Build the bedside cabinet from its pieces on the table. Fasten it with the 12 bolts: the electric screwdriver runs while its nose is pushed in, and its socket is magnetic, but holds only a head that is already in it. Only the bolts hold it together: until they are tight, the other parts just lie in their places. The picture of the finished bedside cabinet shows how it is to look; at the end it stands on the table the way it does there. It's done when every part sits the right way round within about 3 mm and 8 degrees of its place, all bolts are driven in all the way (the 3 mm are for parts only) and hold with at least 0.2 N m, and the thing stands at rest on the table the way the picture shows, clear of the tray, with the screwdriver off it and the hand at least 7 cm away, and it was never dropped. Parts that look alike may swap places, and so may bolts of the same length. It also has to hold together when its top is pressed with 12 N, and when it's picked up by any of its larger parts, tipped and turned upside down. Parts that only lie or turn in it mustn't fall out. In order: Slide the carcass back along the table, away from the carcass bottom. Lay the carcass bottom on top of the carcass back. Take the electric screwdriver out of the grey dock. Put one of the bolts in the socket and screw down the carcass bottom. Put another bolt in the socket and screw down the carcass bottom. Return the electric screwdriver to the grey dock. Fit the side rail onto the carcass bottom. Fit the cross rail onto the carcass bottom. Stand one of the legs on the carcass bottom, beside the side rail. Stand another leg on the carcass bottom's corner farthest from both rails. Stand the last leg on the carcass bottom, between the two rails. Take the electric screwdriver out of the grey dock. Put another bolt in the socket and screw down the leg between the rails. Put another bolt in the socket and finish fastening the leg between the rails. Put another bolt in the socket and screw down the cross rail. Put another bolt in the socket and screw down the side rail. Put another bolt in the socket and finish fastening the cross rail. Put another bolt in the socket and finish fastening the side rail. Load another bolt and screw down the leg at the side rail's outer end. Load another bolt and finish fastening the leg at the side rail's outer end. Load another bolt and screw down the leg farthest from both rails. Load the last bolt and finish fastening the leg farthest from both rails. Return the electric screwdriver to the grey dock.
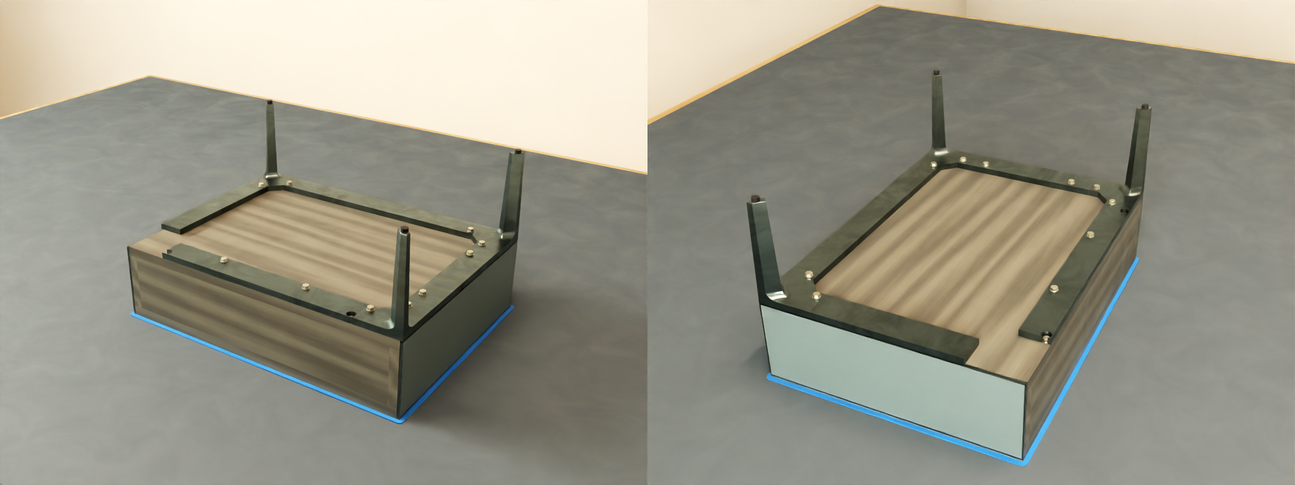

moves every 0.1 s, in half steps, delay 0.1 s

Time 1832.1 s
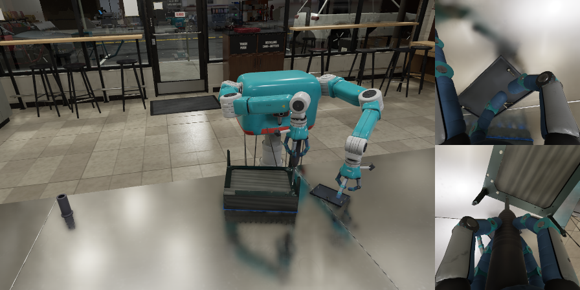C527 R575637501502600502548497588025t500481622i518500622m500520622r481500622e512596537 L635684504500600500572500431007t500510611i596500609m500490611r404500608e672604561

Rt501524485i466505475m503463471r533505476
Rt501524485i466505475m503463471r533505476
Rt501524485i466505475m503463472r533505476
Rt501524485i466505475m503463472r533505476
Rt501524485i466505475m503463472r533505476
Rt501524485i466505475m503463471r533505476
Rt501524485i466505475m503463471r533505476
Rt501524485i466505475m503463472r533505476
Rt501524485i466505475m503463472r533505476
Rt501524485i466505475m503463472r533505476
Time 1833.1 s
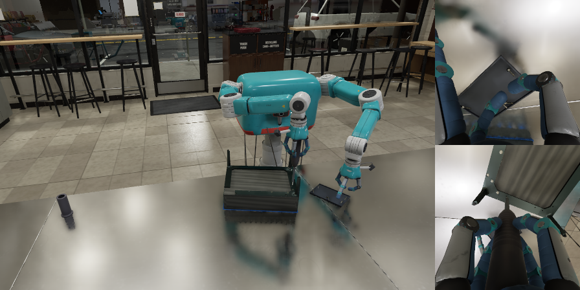C527 R575637501502600502548497588025t500481622i518500622m500520622r481500622e512596537 L635684504500600500572500431007t500510611i596500609m500490611r404500608e672604561

Rt501524485i466505475m503463471r533505476
Rt501524485i466505475m503463471r533505476
Rt501524485i466505475m503463472r533505476
Rt501524485i466505475m503463472r533505476
Rt501524485i466505475m503463472r533505476
Rt501524485i466505475m503463471r533505476
Rt501524485i466505475m503463471r533505476
Rt501524485i466505475m503463472r533505476
R499496502t501524485i466505475m503463472r533505476
R496498498t501524485i466505475m503463472r533505476
R495500497t501524485i466505475m503463471r533505476
Rt501524485i466505475m503463471r533505476
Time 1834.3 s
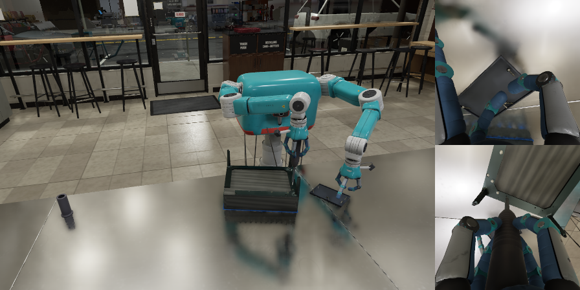C527 R574637501502600502547497588025t500481622i518500622m500520622r481500622e512596537 L635684504500600500572500431007t500510611i596500609m500490611r404500608e672604561

R499498502t501524485i466505475m503463472r533505476
Rt501524485i466505475m503463472r533505476
R499498502t501524485i466505475m503463472r533505476
R499500502t501524485i466505475m503463471r533505476
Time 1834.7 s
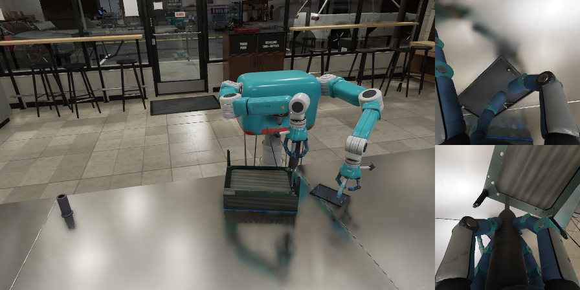C527 R574638500502600502548497588025t500481622i518500622m500520622r481500622e512596537 L635684504500600500572500431007t500510611i596500609m500490611r404500608e672604561

R499500502t501524485i466505475m503463471r533505476
R499498502t501524485i466505475m503463472r533505476
R499502502t501524485i466505475m503463472r533505476
R501504503t501524485i466505475m503463472r533505476
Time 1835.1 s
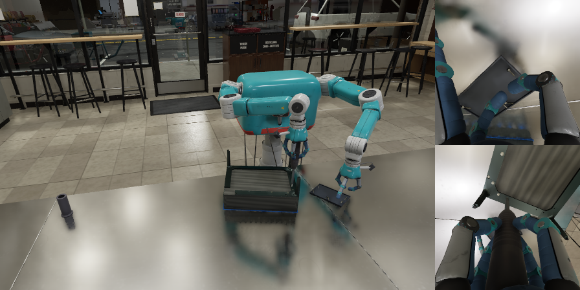C527 R574638500503600502547497588025t500481622i518500622m500520622r481500622e512597537 L635684504500600500572500431007t500510611i596500609m500490611r404500608e672604561

R499494502t501524485i466505475m503464472r533505476
R499494502t501524485i466505475m503463472r533505476
Rt501524485i466505475m503463471r533505476
Rt501524485i466505475m503463472r533505476
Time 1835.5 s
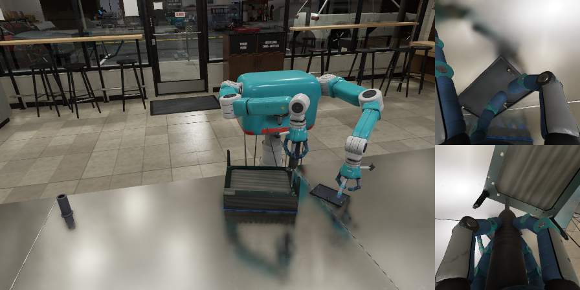C527 R574638500502600502548497588025t500481622i518500622m500520622r481500622e512597537 L635685504500600500572500431007t500510611i596500609m500490611r404500608e672605561

Rt501524485i466505475m503463472r533505476
Rt501524485i466505475m503463472r533505476
Rt501524485i466505475m503463472r533505476
Rt501524485i466505475m503463472r533505476
Rt501524486i466505476m503463472r533505477
Rt501524485i466505475m503463472r533505476
R501496503t501524485i466505475m503463472r533505476
R501492503t501524485i466505475m503463472r533505476
R501488503t501524486i466505476m503463472r533505477
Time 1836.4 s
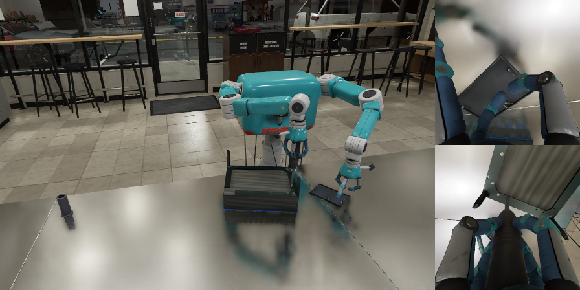C527 R574638500502600502548497588025t500481622i518500622m500520622r481500622e512597537 L635684504500600500572500431007t500510611i596500609m500490611r404500608e672604561

R501486503t501524486i466505476m503463472r533505477
R499488502t501524485i466505475m503463471r533505476
Rt501524485i466505475m503463471r533505476
Rt501524485i466505475m503463472r533505476
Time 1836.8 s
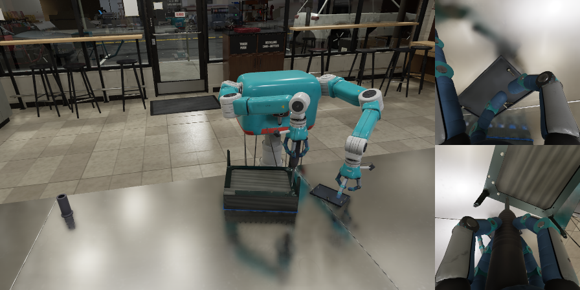C527 R574637500502600502548497588025t500481622i518500622m500520622r481500622e512596537 L635684504500600500572500431007t500510611i596500609m500490611r404500608e672604561

Rt501524485i466505475m503463472r533505476
Rt501524485i466505475m503463472r533505476
Rt501524485i466505475m503463471r533505476
Rt501524485i466505475m503463471r533505476
Rt501524485i466505475m503463472r533505476
Rt501524485i466505475m503463472r533505476
Rt501524485i466505475m503463472r533505476
Rt501524486i466505476m503463472r533505477
Rt501524485i466505475m503463471r533505476
Rt501524485i466505475m503463471r533505476
Rt501524485i466505475m503463472r533505476
Rt501524485i466505475m503463472r533505476
Rt501524485i466505475m503463472r533505476
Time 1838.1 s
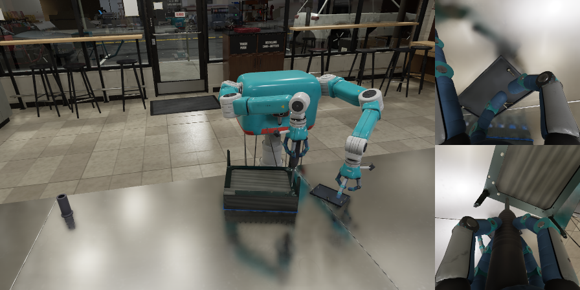C527 R574637500502600502548497588025t500481622i518500622m500520622r481500622e512596537 L635684504500600500572500431007t500510611i596500609m500490611r404500608e672604561

Rt501524486i466505476m503463472r533505477
Rt501524485i466505475m503463471r533505476
Rt501524485i466505475m503463471r533505476
Rt501524485i466505475m503463472r533505476
Rt501524485i466505475m503463472r533505476
Rt501524485i466505475m503463472r533505476
Rt501524486i466505476m503463472r533505477
Rt501524486i466505476m503463472r533505477
Rt501524485i466505475m503463471r533505476
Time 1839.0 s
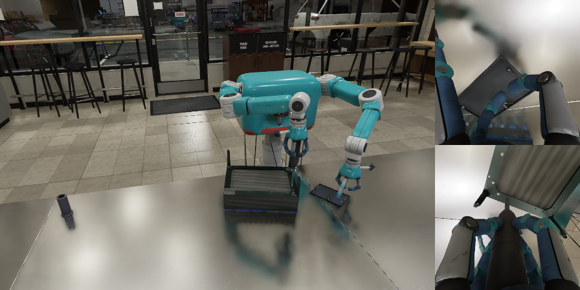C527 R574637500502600502548497588025t500481622i518500622m500520622r481500622e512596537 L635684504500600500572500431007t500510611i596500609m500490611r404500608e672604561

R501498503t501524485i466505475m503463471r533505476
R503500504t501524485i466505475m503463472r533505476
R501500503t501524485i466505475m503463472r533505476
R498498504t501524485i466505475m503463472r533505476
R498498504t501524485i466505475m503463471r533505476
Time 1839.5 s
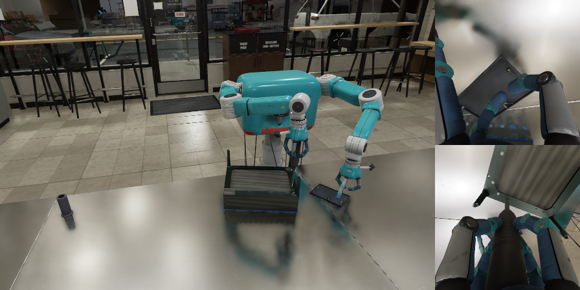C527 R574638500502600502547497588025t500481622i518500622m500520622r481500622e512597537 L635684504500600500572500431007t500510611i596500609m500490611r404500608e672604561

R499498502t501524485i466505475m503463471r533505476
R501500503t501524485i466505475m503463472r533505476
R501500503t501524485i466505475m503463472r533505476
R501502503t501524485i466505475m503463472r533505476
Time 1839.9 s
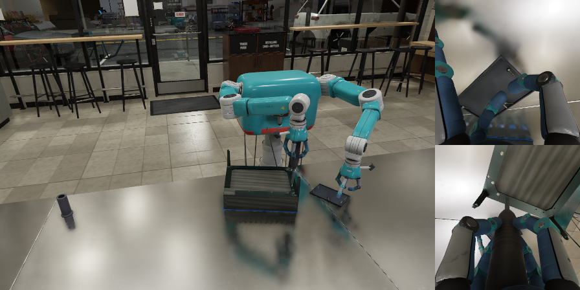C527 R574638500502600502548497588025t500481622i518500622m500520622r481500622e512597537 L635684504500600500572500431007t500510611i596500609m500490611r404500608e672604561

R499506502t501524486i466505476m503463472r533505477
R499494502t501524485i466505475m503463472r533505476
Rt501524485i466505475m503463472r533505476
Rt501524485i466505475m503463472r533505476
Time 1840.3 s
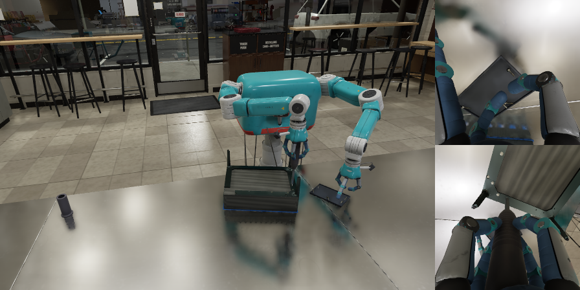C527 R574638500502600502547497588025t500481622i518500622m500520622r481500622e512597537 L635685504500600500572500431007t500510611i596500609m500490611r404500608e672605561

Rt501524486i466505476m503463472r533505477
Rt501524486i466505476m503463472r533505477
Rt501524485i466505475m503463471r533505476
Rt501524485i466505475m503463471r533505476
Rt501524485i466505475m503463472r533505476
Rt501524485i466505475m503463472r533505476
Rt501524485i466505475m503463472r533505476
Rt501524485i466505475m503463471r533505476
R501490503t501524485i466505475m503463471r533505476
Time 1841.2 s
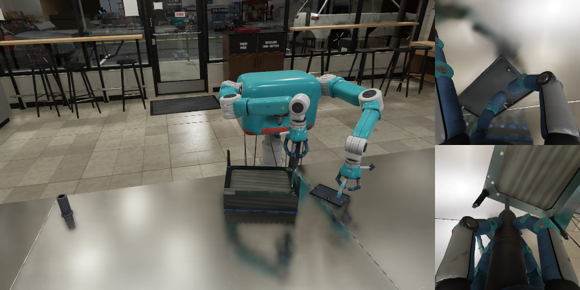C527 R574638500502600502548497588025t500481622i518500622m500520622r481500622e512597537 L635684504500600500572500431007t500510611i596500609m500490611r404500608e672604561

R501486503t501524485i466505475m503463472r533505476
R501488503t501524485i466505475m503463472r533505476
R501490503t501524485i466505475m503463472r533505476
Rt501524485i466505475m503463471r533505476
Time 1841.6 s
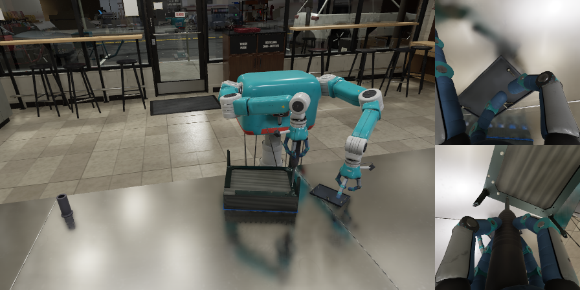C527 R574637500503600502548497588025t500481622i518500622m500520622r481500622e512596537 L635684504500600500572500431007t500510611i596500609m500490611r404500608e672604561

R499494502t501524485i466505475m503463471r533505476
Rt501524485i466505475m503463472r533505476
Rt501524485i466505475m503463472r533505476
Rt501524485i466505475m503463472r533505476
Rt501524485i466505475m503463471r533505476
Rt501524485i466505475m503463471r533505476
